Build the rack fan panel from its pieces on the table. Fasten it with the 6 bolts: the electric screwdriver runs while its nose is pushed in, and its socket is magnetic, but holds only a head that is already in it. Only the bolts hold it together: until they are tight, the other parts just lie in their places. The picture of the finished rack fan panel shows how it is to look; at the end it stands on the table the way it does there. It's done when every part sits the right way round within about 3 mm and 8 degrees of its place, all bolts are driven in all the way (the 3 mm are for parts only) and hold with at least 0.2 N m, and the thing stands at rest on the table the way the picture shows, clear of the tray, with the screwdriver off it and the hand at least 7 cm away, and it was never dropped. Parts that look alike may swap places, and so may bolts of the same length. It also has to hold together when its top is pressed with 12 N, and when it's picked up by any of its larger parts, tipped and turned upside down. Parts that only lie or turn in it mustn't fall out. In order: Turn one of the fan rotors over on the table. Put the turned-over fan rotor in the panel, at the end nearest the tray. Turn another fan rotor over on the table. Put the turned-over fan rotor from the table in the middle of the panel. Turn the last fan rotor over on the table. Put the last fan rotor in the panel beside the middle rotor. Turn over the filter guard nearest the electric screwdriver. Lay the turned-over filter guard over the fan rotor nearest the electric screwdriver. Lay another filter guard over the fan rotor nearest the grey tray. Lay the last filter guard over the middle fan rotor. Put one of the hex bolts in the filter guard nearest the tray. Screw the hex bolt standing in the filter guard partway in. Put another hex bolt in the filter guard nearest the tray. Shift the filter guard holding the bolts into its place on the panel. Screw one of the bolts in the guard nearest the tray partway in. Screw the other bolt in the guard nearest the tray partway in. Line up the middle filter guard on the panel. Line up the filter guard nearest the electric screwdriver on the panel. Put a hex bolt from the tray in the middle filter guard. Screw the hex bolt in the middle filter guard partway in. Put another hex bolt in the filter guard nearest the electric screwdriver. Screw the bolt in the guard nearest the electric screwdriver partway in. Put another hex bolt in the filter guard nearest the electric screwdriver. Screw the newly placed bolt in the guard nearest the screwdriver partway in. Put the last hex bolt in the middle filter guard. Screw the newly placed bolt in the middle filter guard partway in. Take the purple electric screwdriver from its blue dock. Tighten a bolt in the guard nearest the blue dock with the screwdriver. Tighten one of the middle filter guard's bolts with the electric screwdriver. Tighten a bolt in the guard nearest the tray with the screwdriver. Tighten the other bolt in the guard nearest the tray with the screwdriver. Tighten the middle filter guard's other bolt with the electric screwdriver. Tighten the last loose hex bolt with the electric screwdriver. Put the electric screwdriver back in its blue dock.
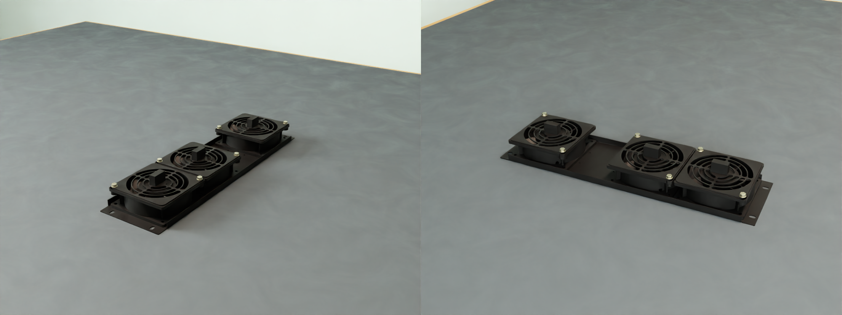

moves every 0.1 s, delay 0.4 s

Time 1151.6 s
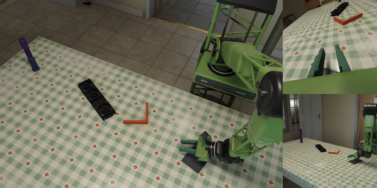C551 R545762381410535527530503595031e598626350

B492468548
B493474540
B493479533
B494485525
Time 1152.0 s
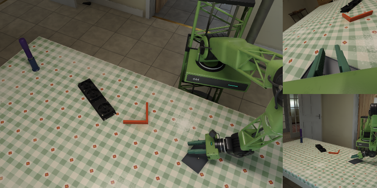C551 R554762378407535509511503599031e612626358

B496490516
B498496507
hold
hold
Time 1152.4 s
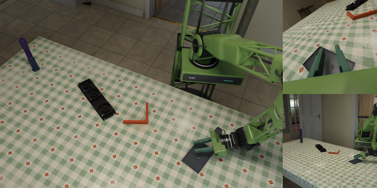C551 R562761378406535498499503600031e622626366

hold
R500500500
hold
hold
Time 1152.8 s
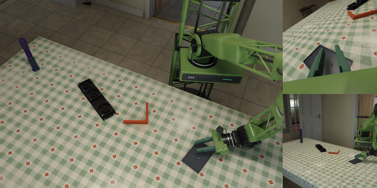C551 R563762378406535496497503600031e625626369

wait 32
R502502499500500500483
R507506498
R511509497
R512510496500499500500
R509509497
R506509498
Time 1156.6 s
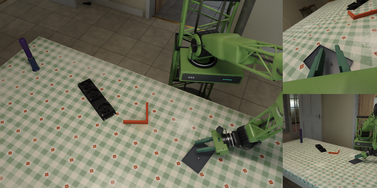C551 R563762378406535496497503600027e625626368

R502508499
R500505500
R499503500
R500503500
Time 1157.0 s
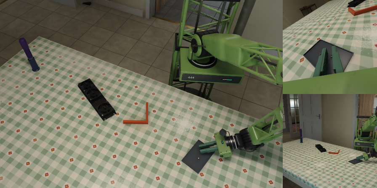C551 R568766377406535496497503600014e630630367

hold
R500501500
R500500500500500500497
hold
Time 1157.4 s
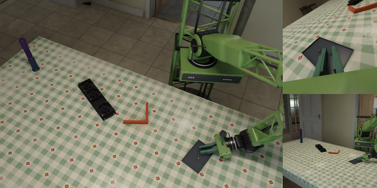C551 R568768377406535496497503600014e630633366

hold
hold
hold
hold
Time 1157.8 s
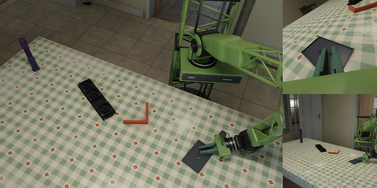C551 R568769377406535496497503600012e631633366

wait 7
R500500500500500500489
hold
hold
hold
hold
hold
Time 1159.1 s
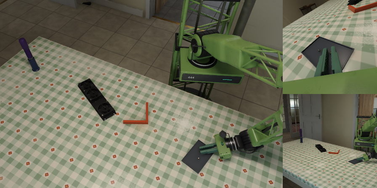C551 R568769377406535496497503600007e631633366

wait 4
R501499500
R505494502
R509489504
R509488504
R506491502
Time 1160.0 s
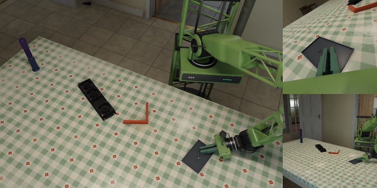C551 R568769377406535496497503600006e631633366

R503495501
R501498500
hold
hold
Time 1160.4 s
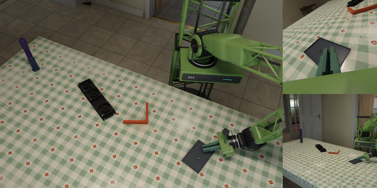C551 R571765378406535495496504600006e633629369

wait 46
R495496494503504498500
R489492486508509495500
R483490478511512489500
R481491473513514485500
